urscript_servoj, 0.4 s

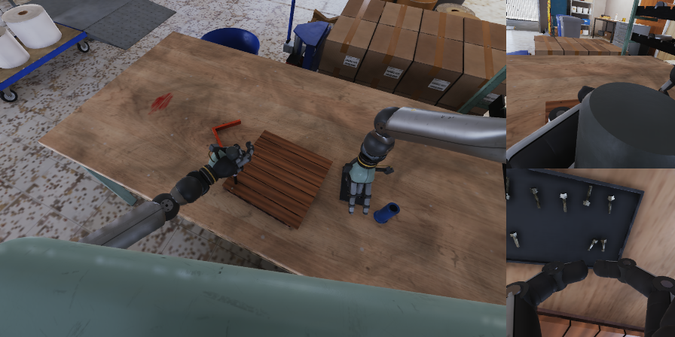R joints 80 34 -119 74 -60 5 -55, 528 -290 31, -12 -1 -99, -99 -12 12, 4, tips 0 -12 129, 23 102 129, 0 10 130, -23 101 131. L joints -1 37 -38 103 5 12 121, 553 80 190, 77 -64 2, -64 -77 5, 0, tips 0 -3 137, 23 31 54, 0 16 78, -23 34 49. Torso joints 817. Base. Camera 121 9 768, 51 7 -86, 14 -99 0
servoj([1.3973, 0.5999, -2.0785, 1.2868, -1.0448, 0.0923, -0.9596]) # right
rq_move(246) # right
set_thumb([0.000, -0.012, 0.129]) # right
set_index([0.023, 0.102, 0.129]) # right
set_middle([0.000, 0.010, 0.130]) # right
set_ring([-0.023, 0.101, 0.131]) # right
servoj([-0.0230, 0.6457, -0.6593, 1.7927, 0.0852, 0.2083, 2.1130]) # left
rq_move(255) # left
set_thumb([0.000, -0.003, 0.137]) # left
set_index([0.023, 0.031, 0.054]) # left
set_middle([0.000, 0.016, 0.078]) # left
set_ring([-0.023, 0.034, 0.049]) # left
set_torso([0.817])
set_base([0.000, 0.000, 0.0000])

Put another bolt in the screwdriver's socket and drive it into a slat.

servoj([1.3974, 0.5990, -2.0786, 1.2852, -1.0454, 0.0934, -0.9601]) # right
set_ring([-0.023, 0.103, 0.128]) # right
servoj([-0.0250, 0.6367, -0.6627, 1.7726, 0.0910, 0.2356, 2.1075]) # left
set_thumb([0.000, -0.018, 0.131]) # left
set_index([0.022, -0.010, 0.021]) # left
set_middle([0.001, -0.012, 0.019]) # left
set_ring([-0.022, -0.012, 0.019]) # left
set_base([0.000, 0.000, -0.0001])
